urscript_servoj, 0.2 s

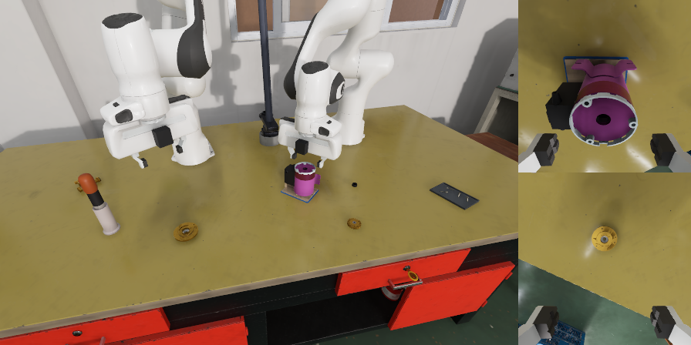R joints -49 -18 47 142 16 52 -45, 504 -371 266, -1 -1 -100, -52 85 0, 80. L joints 29 8 14 142 -3 30 -2, 407 34 137, 0 -1 -100, 73 69 -1, 80. Camera 1066 -222 563, -82 12 -56, 18 98 -4
servoj([-0.8513, -0.3101, 0.8177, 2.4838, 0.2744, 0.9033, -0.7852]) # right
rq_move(0) # right
servoj([0.5082, 0.1439, 0.2362, 2.4806, -0.0449, 0.5218, -0.0280]) # left
rq_move(0) # left

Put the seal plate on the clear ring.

servoj([-0.9060, -0.1579, 0.8824, 2.4941, 0.1236, 0.8013, -0.7244]) # right
servoj([0.4669, 0.0322, 0.2270, 2.5158, 0.0085, 0.5964, -0.1219]) # left
